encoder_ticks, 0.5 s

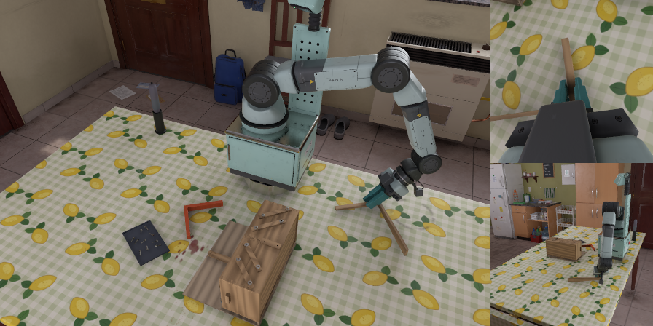R joints -98 69 0 87 -19 65 172, 11 359 788, 37 -57 -74, -85 -52 -3, 16. Camera 1009 379 1735, -69 -33 -64, -42 91 -2
937,2837,2053,3035,1828,2786,4005,16

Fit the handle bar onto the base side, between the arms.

999,2680,2072,3170,1810,2767,3928,7
